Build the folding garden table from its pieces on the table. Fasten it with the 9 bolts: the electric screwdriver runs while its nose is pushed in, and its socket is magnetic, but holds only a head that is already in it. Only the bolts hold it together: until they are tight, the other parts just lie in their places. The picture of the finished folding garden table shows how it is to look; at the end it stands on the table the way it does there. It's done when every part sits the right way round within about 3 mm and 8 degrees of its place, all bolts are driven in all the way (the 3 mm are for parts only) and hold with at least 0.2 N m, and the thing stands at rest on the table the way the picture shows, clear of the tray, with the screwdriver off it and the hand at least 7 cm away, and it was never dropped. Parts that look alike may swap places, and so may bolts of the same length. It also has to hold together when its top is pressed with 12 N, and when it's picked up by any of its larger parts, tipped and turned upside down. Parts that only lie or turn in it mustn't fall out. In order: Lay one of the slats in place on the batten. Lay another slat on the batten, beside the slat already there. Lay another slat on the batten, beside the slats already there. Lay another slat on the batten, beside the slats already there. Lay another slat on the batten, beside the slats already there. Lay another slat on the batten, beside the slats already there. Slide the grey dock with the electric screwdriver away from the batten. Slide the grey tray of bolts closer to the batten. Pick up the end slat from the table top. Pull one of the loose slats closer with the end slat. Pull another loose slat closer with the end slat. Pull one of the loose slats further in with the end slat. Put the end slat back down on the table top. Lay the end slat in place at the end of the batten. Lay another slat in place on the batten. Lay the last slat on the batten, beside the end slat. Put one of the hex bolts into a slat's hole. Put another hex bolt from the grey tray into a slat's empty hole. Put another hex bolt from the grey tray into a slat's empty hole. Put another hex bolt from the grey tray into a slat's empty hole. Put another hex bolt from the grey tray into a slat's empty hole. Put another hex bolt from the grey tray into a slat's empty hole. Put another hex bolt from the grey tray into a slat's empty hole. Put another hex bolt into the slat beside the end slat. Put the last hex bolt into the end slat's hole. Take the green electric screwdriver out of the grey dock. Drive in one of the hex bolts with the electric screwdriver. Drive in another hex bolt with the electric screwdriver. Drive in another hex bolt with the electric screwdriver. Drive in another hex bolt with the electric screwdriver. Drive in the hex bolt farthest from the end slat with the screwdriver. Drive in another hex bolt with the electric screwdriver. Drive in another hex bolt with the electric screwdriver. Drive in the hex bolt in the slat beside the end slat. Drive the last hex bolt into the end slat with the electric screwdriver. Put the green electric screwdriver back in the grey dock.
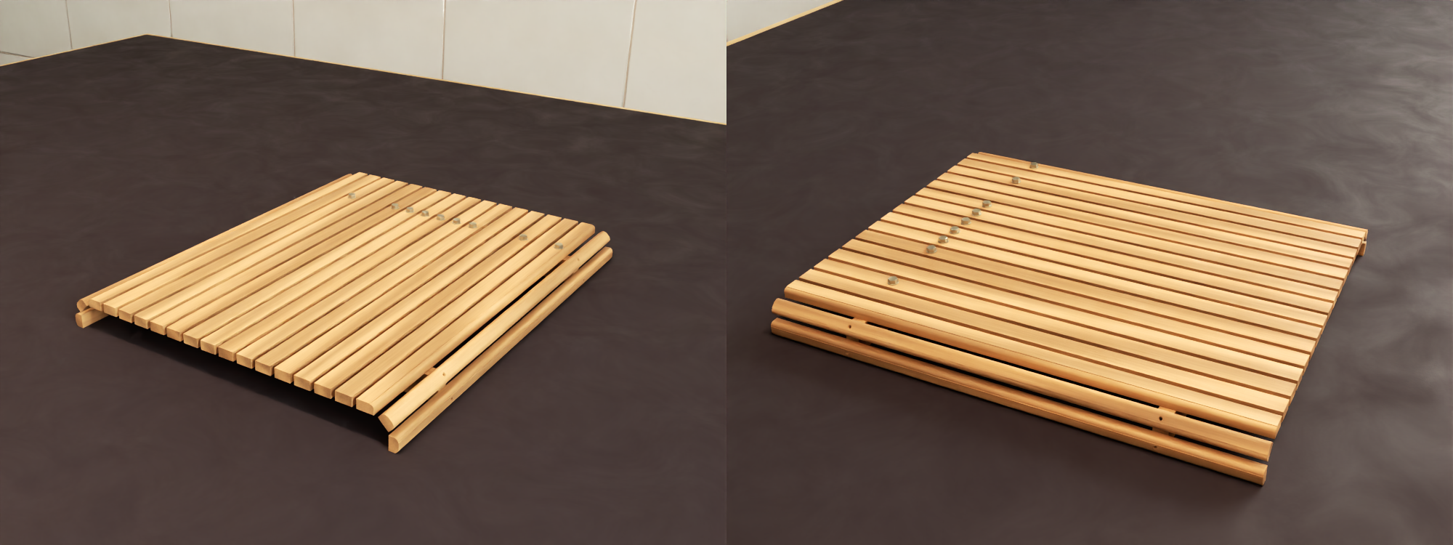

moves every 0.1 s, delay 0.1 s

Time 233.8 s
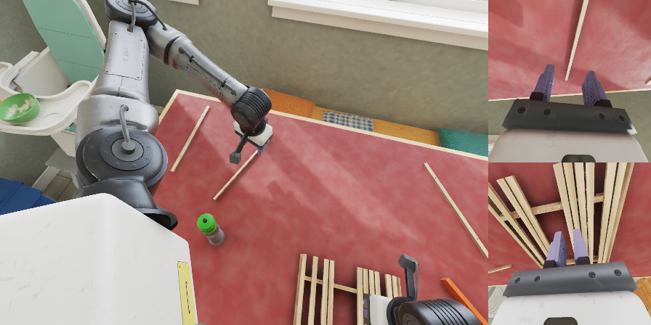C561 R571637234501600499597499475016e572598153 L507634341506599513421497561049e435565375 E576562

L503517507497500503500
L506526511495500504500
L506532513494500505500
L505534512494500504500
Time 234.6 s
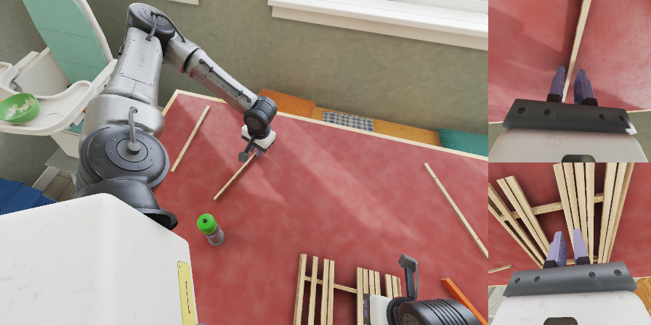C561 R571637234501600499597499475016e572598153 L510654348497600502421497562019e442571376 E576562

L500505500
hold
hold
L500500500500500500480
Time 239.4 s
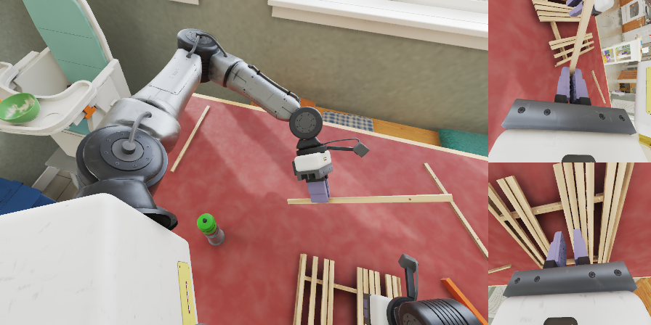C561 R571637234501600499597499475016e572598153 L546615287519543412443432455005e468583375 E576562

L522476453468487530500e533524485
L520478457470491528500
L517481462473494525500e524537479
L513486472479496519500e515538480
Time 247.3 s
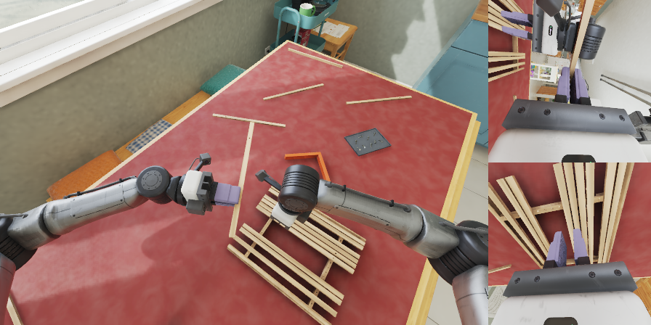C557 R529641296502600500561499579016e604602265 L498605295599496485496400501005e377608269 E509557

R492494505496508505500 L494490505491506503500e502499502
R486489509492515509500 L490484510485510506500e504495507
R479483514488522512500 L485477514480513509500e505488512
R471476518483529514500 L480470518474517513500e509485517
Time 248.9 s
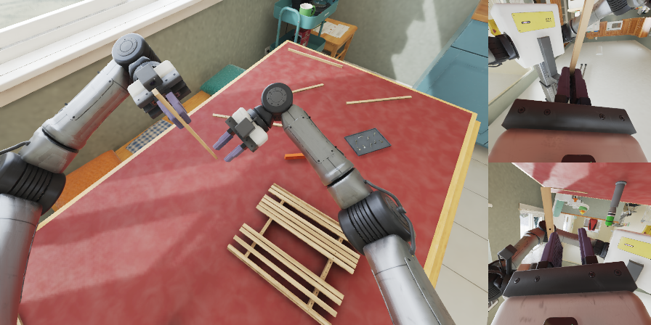C557 R485603325425539446565526428030e562601281 L472568317561513422578471556005e397587292 E509557

R491491506488505501500
R496496503494502500500
hold
hold
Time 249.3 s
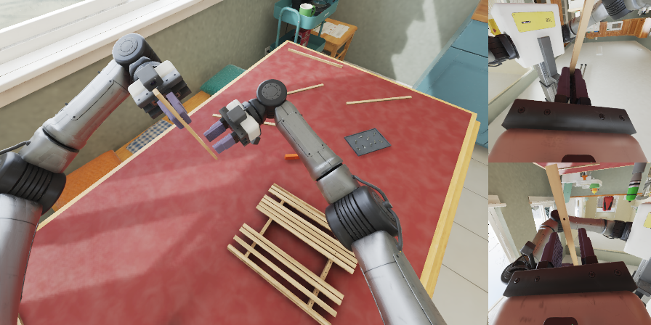C557 R480599328421526445559511420030e557599282 L472568316561513422578471556005e397587292 E509557

hold
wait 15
R499500500500500500492
hold
R498501499
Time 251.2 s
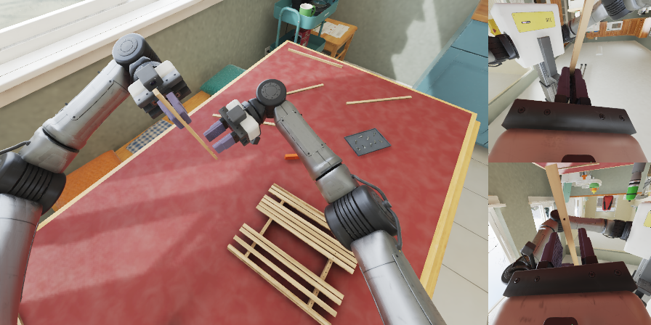C557 R480599328421526445559511420030e556598282 L472568316561513422578471556005e397587292 E509557

R496502498
R494502497501501500500
R494501497
R495501498
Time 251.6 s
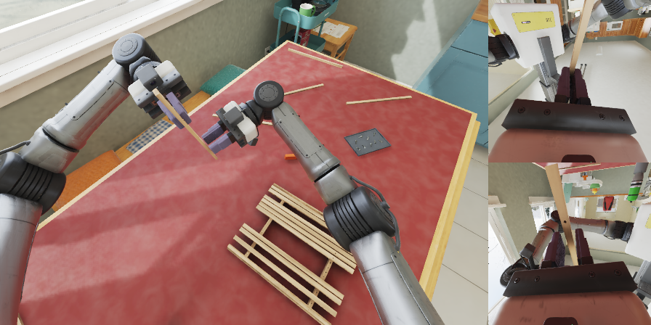C557 R478599327420527446558511420022e556599282 L472568316561513422578471556005e397587292 E509557

R497501499
hold
hold
R500500500500500500478
hold
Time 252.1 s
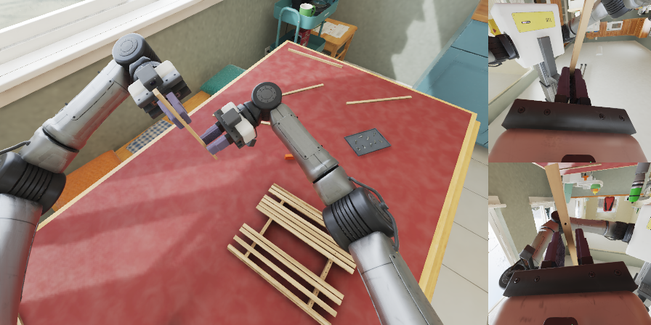C557 R477600327420527446558512420022e556600281 L472568316561513422578471556005e397587292 E509557

hold
hold
hold
hold
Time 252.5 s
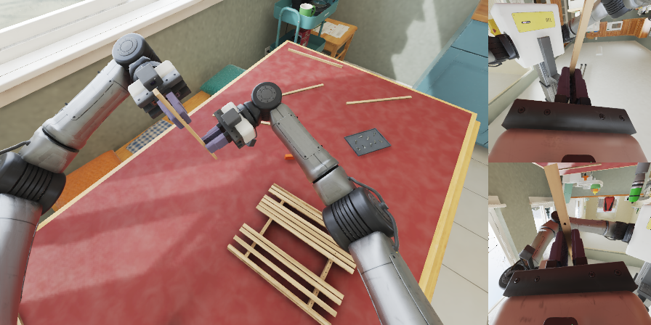C557 R477600327420527446558511420011e556600281 L472568316561513422578471556005e397587292 E509557

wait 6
L500500500499500500514
L500500500499500500509
hold
hold
R500500500
hold
L500500500500500500535
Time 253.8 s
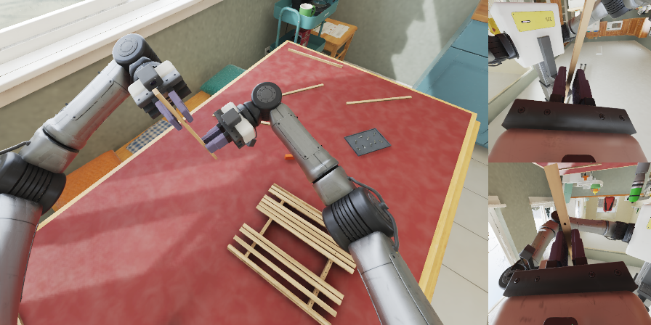C557 R477600327420527446558512420011e556600281 L472568316561513422578471556014e397587292 E509557

L498499502
L496498504501500501500
L493491505506498503500
L491482504511496507500
L490474501516495510500
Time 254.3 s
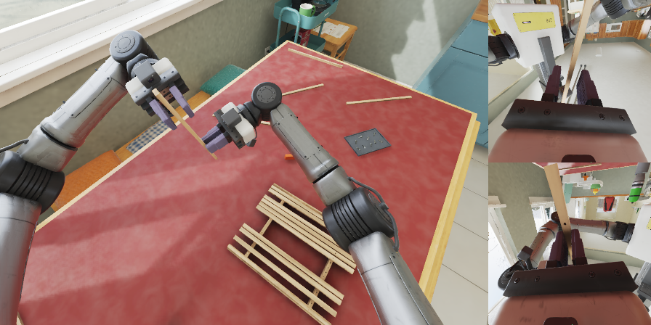C557 R477600327420527446558511420011e556600281 L471567318562516423578471556034e397585293 E509557

L491470498519494513500
L493474497517494512500
L495481497513495508500
L497490499507498504500
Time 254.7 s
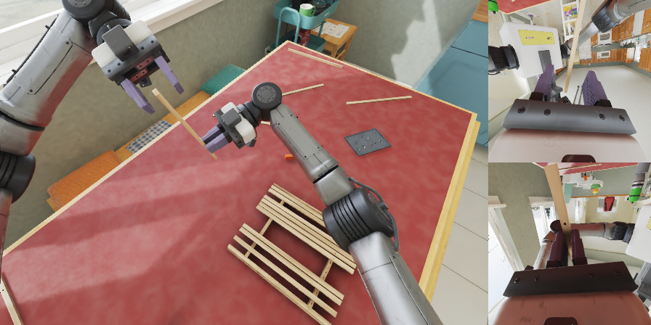C557 R477600327420527446558512420011e556600281 L467556317562544436578470555049e393572292 E509557

hold
hold
hold
hold
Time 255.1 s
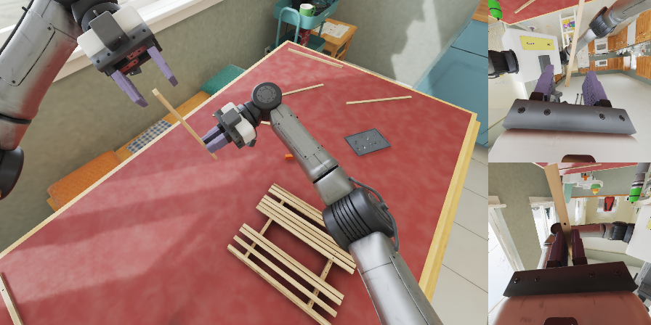C557 R477600327420527446558512420011e556600281 L466553317562550440578470555049e392569292 E509557

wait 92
R501501499500500499500
R506502496499500497500 L498499503
R512505491498502493500 L495499506
R521508485497504487500 L494499508
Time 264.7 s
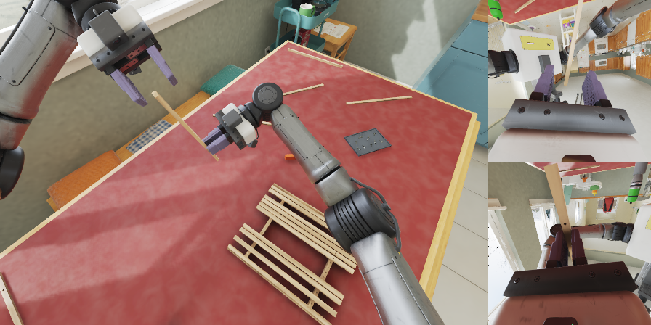C557 R479600326421529446558509419011e557600281 L466553318562550440578470555049e392569292 E509557

R529511478496505482500e544505492 L494499509
R537515473496507478500 L495498508
R542519470496509475500 L496499507
R542521470496511474500
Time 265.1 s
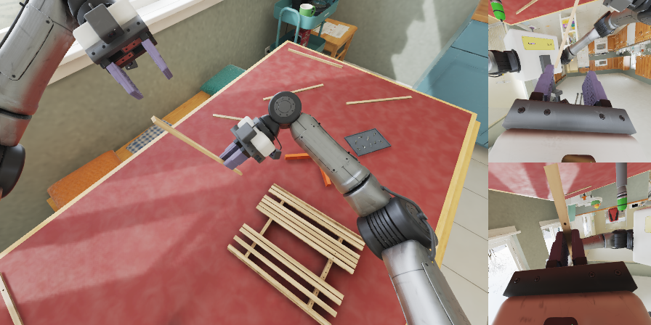C557 R491606316426548452550490414011e574603278 L463552321562550440578470555049e393568292 E509557

R541522470496512474500
R543524471496513474500e548490482
R544526471497514475500
R542527472499515476500
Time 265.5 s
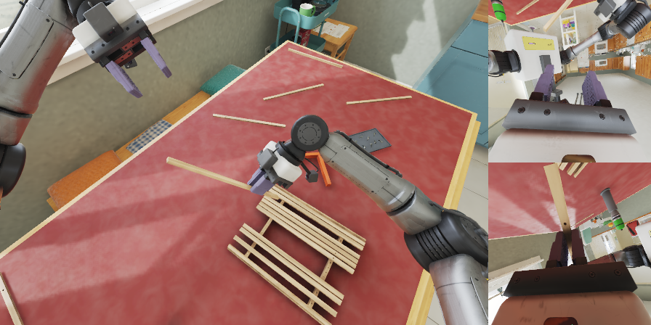C557 R511617302443573463522470407011e600600269 L463552322562550440578470555049e394568293 E509557

R540527472500516477500
R539529473501517477500
R540530473502518477500
R539530474503519479500 L500500500
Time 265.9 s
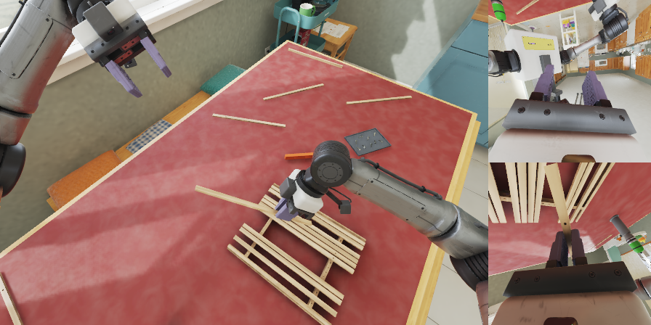C557 R526627292460588475492469405011e611598262 L463552322562550440578470555049e394568293 E509557

R537530475504519480500
R537532475505519481500
R537532477506519481500
R533529479506518484500
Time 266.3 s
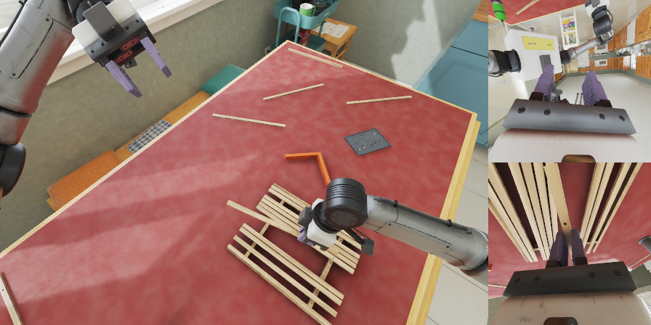C557 R544642281484598491455485412011e624598249 L463552322562550440578470555049e394568293 E509557

R527523483506515487500
R519516488504510491500
R511510493503506494500
R505505498
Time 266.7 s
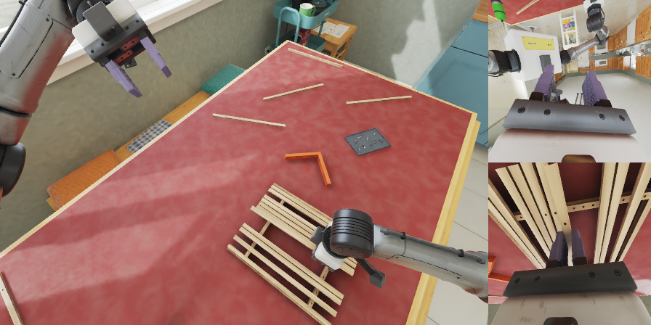C557 R552649275497600499441498420011e627599243 L463552322562550440578470555049e394568293 E509557

hold
R500500500
hold
hold
hold
R500500500
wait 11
R500502500
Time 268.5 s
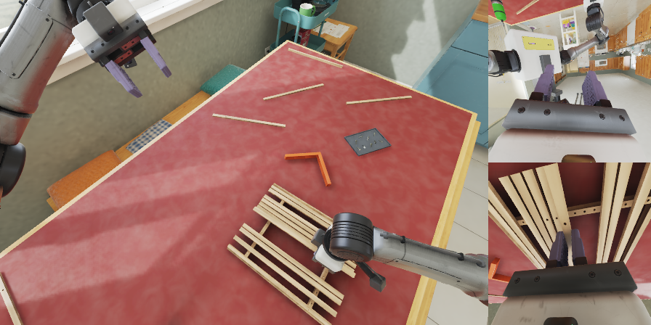C557 R553650275498600500440499420011e628600242 L463552322562550440578470555049e394568293 E509557

R500504500
R500505500
R500506500e500499501
R500507500
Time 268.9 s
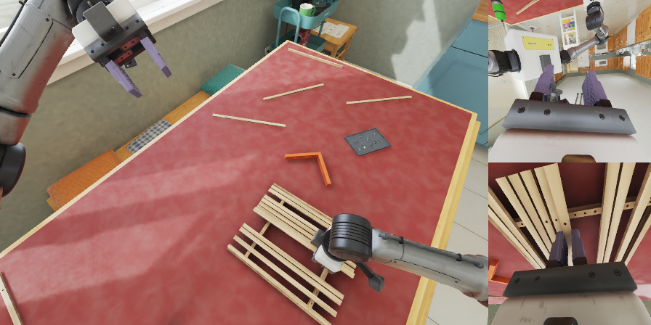C557 R553652275498600500440499420011e628601242 L463552322562550439578470555049e394568293 E509557

R501506501
R501504500
R500502500
hold
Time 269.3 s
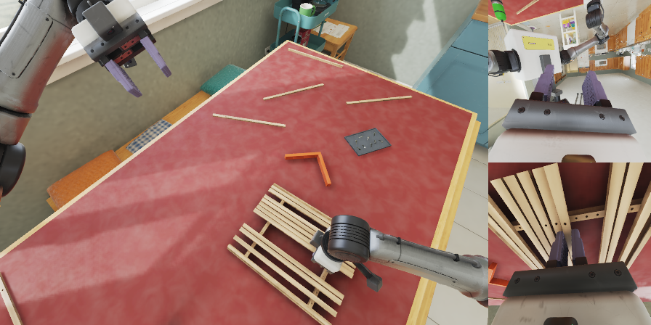C557 R553654275498600500440499420011e628601242 L463552322562550440578470555049e394568293 E509557

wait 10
R500500500500500500514
R500500500500500500505
hold
hold
hold
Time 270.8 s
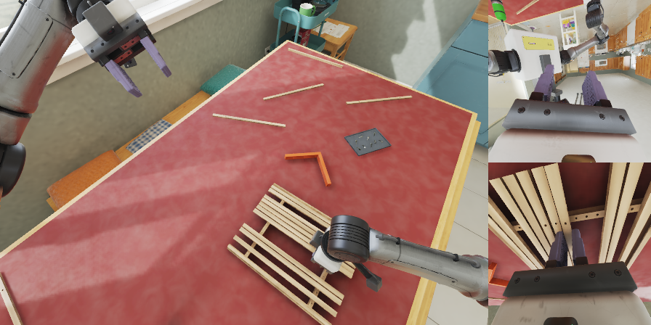C557 R553654275498600500440499420016e628601242 L463552322562550440578470555049e394568293 E509557

hold
R500498500
R500493500
R500485500
R500477500
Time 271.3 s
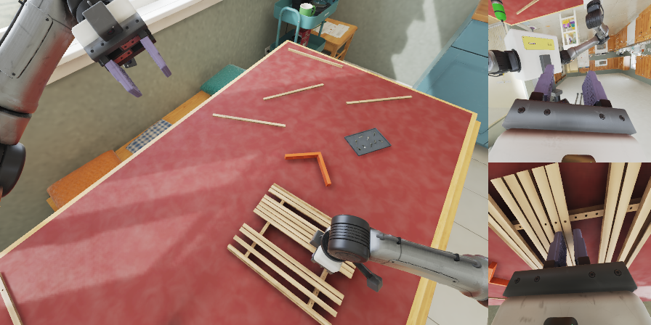C557 R553653275498600500440499420016e628600242 L463552322562550440578470555049e394568293 E509557

R500474500
R500477500
R500485500
R500493500
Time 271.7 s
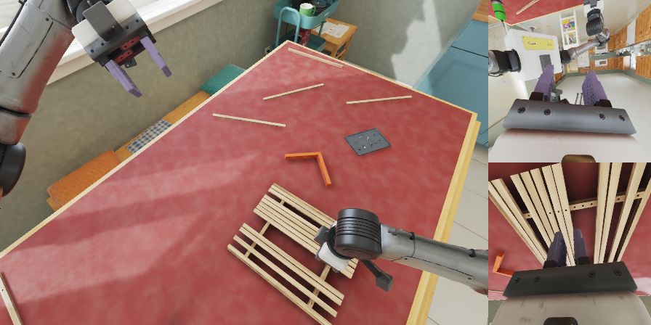C557 R553643275498600500440499420016e628596243 L463552322562550440578470555049e394568293 E509557

hold
R500500500
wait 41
B498496503
B493488509
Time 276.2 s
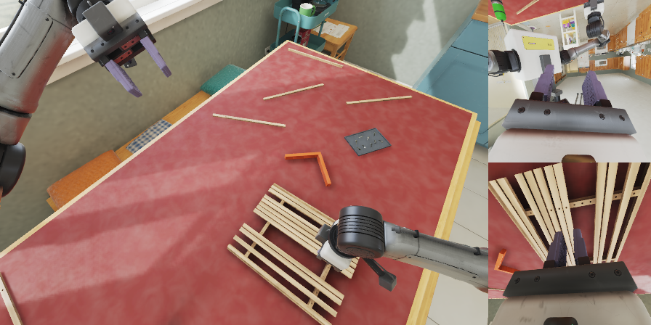C557 R553641275498600500440499420016e629595244 L463552322562550440578470555049e394568293 E509557

B487479517
B481469525
B476461531
B471455536
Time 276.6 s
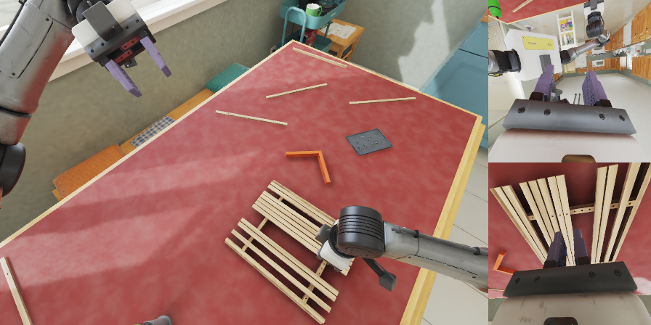C556 R551642277498600500439499420016e627596245 L461553324562550439578470555049e392569294 E509557

B466451541
B462447545
B459446546
B456447547
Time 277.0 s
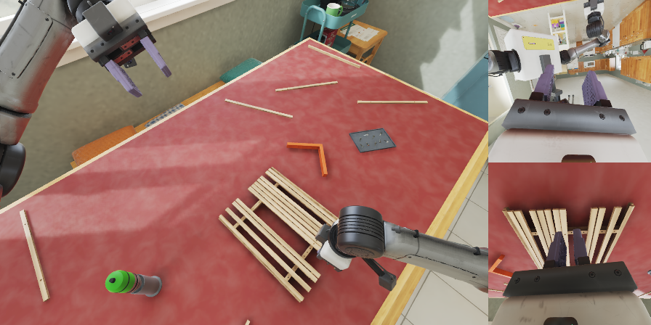C557 R556644276498600500441499419016e632599245 L465555321563550440577470556049e397571291 E509557

B454449546
B454452545
B456457542
B460463538
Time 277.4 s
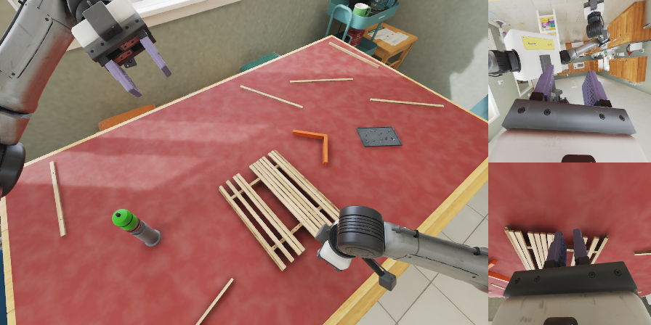C556 R552643269498600500442499419016e630597239 L461554313563550441577470557049e393570278 E509557

B464469533
B470476527
B477482520
B486489513
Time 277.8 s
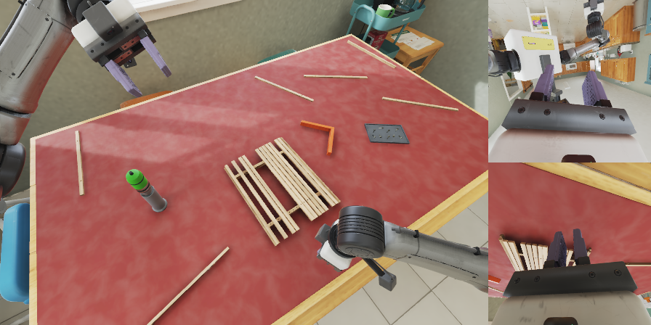C556 R552641274498600500442499419016e629595245 L461552319564550441576470557049e393568287 E509557

B494495506
hold
hold
hold
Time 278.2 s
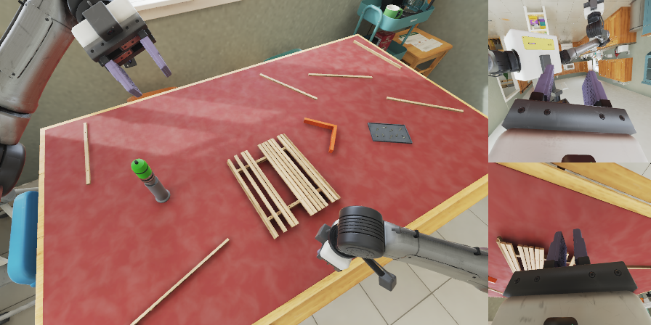C558 R549645275498600500439499421016e625599243 L459556322562550439578470554049e390572293 E509557

hold
hold
hold
hold
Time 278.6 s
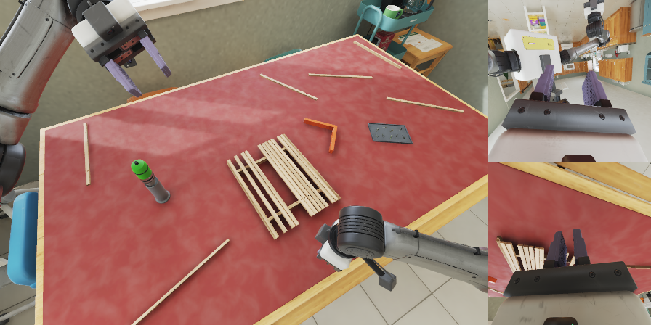C558 R549645275498600500439499421016e625599243 L459556322562550439578470554049e390572293 E509557

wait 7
E501500
E515503
E542508
E577515
E609522
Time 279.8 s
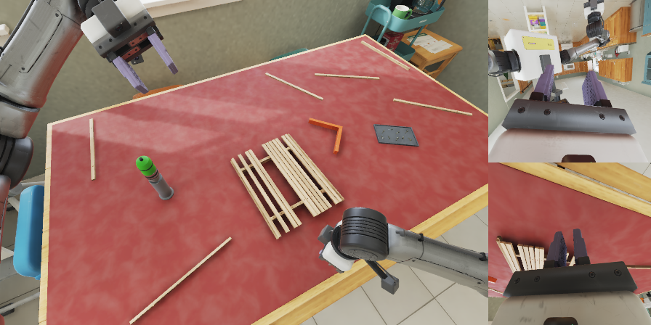C558 R550645273498600500437499422016e625599240 L462556323560550438580470552049e392572296 E512558

E631526
E639528
E633526
E611522
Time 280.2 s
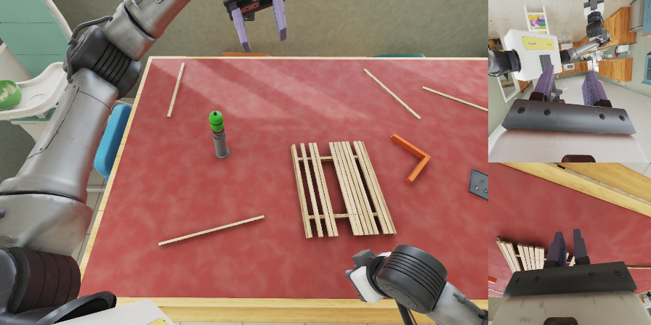C562 R569641249499600501410499457016e621595187 L510552332527550418594470513049e435568338 E540563

E578516
hold
hold
hold
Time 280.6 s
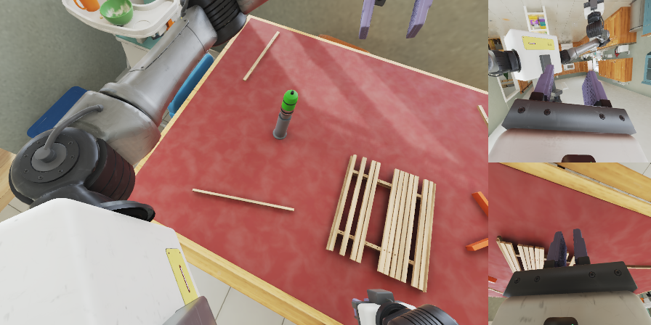C567 R566638219499600501400499502016e585592140 L550549320488550414590470469049e486565358 E563568

hold
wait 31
R500500500500500500534
R500500504500498500500
R499499510500496500500
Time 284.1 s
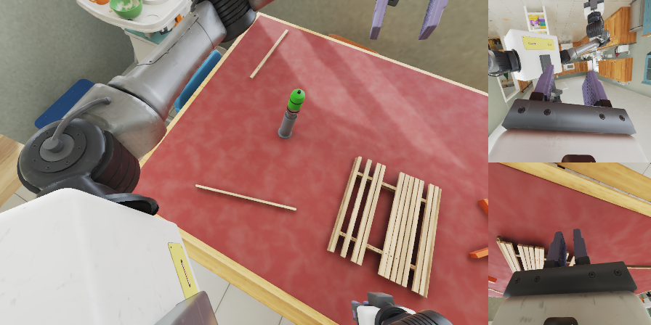C568 R565635218499600501400499506016e581590138 L554546319484550415589470466049e491562360 E564568

R496497522500492499500
R493495533500488499500
R486494540499483498500
R479494541499481498500
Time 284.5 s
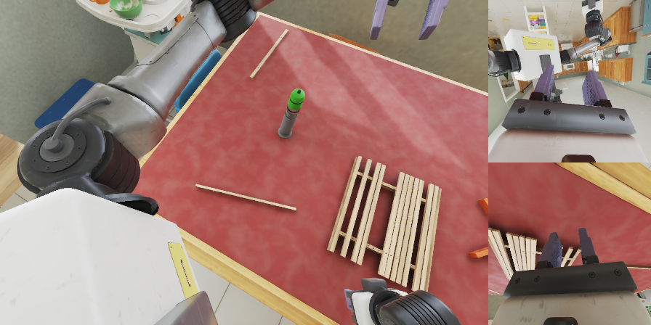C568 R563634227500600501400500494036e584591148 L554546319484550415589470466049e491562361 E564568

R470494540499478498500
R463494537499477498500
R459495534499476498500
R459495532499477498500
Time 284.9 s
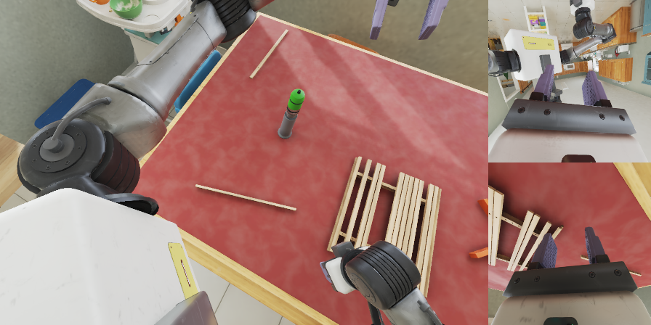C568 R552632243503600500407502464050e587592171 L554546319484550415589470466049e491562360 E564568

R461496531498477498500e495490558
R463496533498477498500e493479559
R464497536498476498500
R464498541497476499500
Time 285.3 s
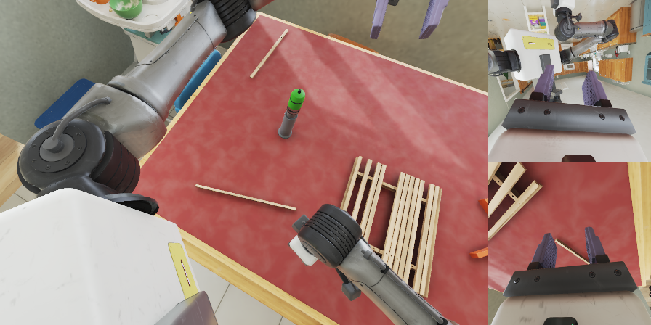C568 R535630257506600498424504435050e585588196 L554546319484550415589470466049e491562360 E564568

R464500541497476499500
R467500540497477499500
R471501537498478498500
R474501533498481499500
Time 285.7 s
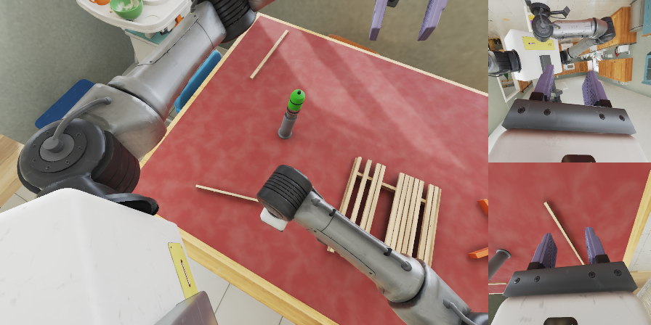C568 R520630274509600496451501413050e575586219 L554547319484550415589470466049e491562360 E564568

R480500524499486499500
R488500515499491499500
R495500507500495500500
hold
